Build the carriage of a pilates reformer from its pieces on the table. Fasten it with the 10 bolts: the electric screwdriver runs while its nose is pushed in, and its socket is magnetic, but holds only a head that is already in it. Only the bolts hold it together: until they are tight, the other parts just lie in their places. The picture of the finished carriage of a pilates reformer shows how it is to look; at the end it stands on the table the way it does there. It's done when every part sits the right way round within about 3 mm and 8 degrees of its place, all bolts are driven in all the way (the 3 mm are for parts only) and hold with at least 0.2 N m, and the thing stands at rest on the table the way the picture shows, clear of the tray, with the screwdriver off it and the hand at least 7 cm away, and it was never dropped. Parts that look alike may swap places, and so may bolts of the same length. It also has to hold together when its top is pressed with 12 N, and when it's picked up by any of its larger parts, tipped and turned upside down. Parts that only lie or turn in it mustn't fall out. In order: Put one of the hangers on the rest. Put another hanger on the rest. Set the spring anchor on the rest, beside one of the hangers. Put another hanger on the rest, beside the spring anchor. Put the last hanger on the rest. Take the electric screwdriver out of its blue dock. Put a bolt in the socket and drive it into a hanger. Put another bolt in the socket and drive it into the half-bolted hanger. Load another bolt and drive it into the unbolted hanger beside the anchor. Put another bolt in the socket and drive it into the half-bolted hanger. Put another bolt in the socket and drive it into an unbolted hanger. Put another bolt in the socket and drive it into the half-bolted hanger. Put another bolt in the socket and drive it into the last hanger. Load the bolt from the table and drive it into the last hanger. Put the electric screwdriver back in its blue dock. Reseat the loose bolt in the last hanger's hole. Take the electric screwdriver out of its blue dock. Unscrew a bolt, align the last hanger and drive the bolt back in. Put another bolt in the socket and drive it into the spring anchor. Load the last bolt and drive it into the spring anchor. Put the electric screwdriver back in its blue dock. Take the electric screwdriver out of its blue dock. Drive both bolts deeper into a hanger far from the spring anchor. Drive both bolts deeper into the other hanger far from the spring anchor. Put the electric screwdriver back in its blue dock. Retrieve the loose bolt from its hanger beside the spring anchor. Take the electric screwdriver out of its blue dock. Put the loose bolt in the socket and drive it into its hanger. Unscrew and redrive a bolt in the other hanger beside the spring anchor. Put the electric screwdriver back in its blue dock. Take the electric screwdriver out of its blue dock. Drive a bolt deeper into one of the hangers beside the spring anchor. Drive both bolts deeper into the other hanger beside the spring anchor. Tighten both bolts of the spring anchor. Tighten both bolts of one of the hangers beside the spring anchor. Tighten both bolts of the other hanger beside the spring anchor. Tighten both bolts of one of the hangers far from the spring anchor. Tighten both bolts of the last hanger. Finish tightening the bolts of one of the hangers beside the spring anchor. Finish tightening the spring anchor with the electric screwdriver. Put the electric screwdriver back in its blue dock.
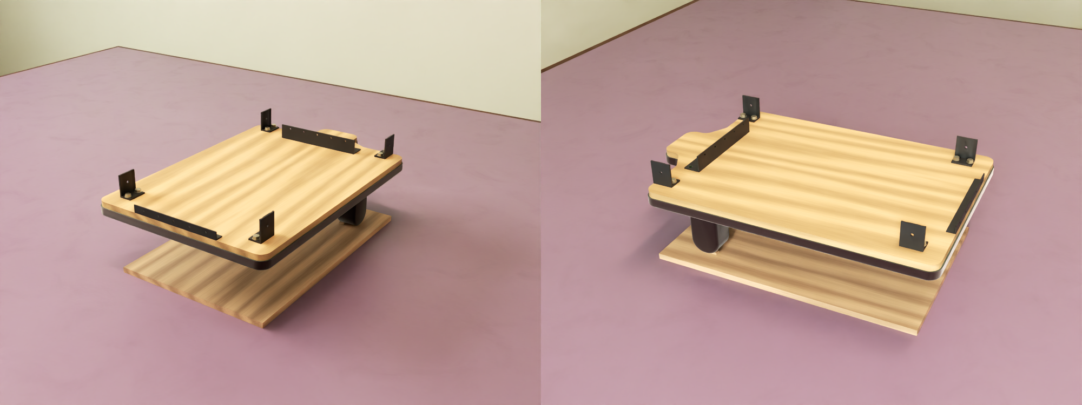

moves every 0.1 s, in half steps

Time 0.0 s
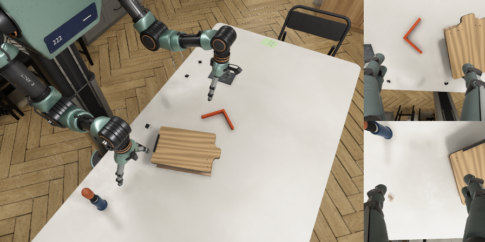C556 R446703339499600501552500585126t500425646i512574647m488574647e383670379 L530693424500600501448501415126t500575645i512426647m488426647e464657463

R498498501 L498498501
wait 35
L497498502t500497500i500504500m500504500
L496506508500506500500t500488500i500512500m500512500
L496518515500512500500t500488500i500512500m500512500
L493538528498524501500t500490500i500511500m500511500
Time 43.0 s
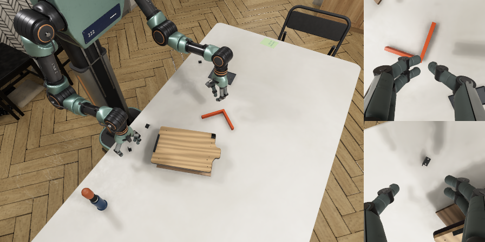C556 R424754385499600500569501573074t500449646i512540647m488540647e354701423 L534736445498600490443507582012t500515646i512486646m488486647e471679498

R446526505502510499500t500509500i500488500m500488500
R462516506500506500500t500509500i500488500m500488500
R482504506500502500500t500509500i500488500m500488500
R492500503t500512500i500494500m500494500
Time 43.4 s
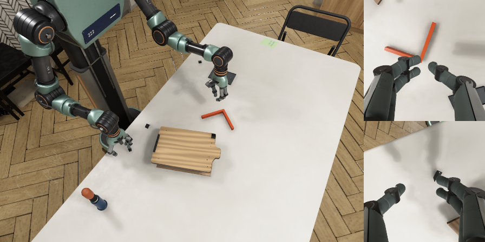C556 R415758386500600501572500569050t500460646i512526647m488526647e345699422 L534736445498600490443507582012t500515646i512486646m488486647e471679498

Rt500512500i500495500m500495500
Rt500512500i500496500m500496500
Rt500512500
Rt500506498i500494498m500494498
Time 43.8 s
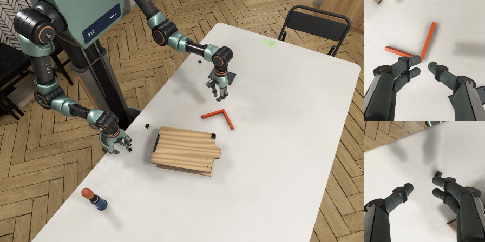C556 R415758385500600501572500569030t500474646i512521647m488521647e345699422 L534736445498600490443507582012t500515646i512486646m488486647e471679498

R500498503t500516494i500486495m500486495
Rt500520492i500483494m500483494
Rt500514495i500489497m500489497
Rt500491505i500510504m500510504
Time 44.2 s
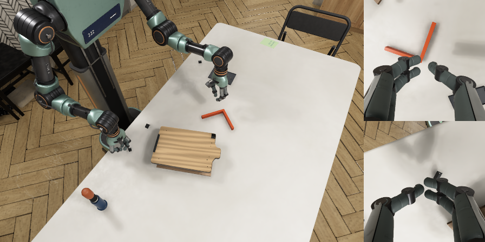C556 R415758386500600501572500569000t500493639i512506642m488506642e345699422 L534736445498600490443507582012t500515646i512486646m488486647e471679498

hold
Rt500488505
hold
hold
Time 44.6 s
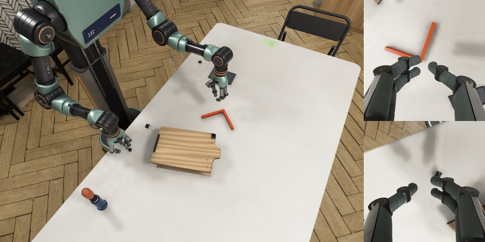C556 R415758386500600501572500569023t500479645i512519647m488519647e345699422 L534737445498600490443507582012t500515646i512486646m488486647e471679498

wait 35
Ri500499500m500499500
R502498503503496500500t500505500i500495500m500495500
R509500506506488501500
R518500511508478501500
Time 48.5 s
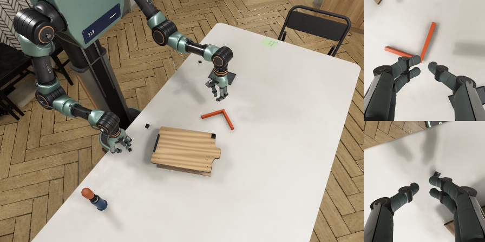C556 R416758386499600503568498573015t500483645i512515647m488515647e346699422 L534736445498600490443507582012t500515646i512486646m488486647e471679498

R525500517510468503500t500503499i500497499m500497499
R525500517510468503500t500508497i500493498m500493498
R522500513508472501500t500513495i500490496m500490496
R512498509507482500500t500510496i500492497m500492497
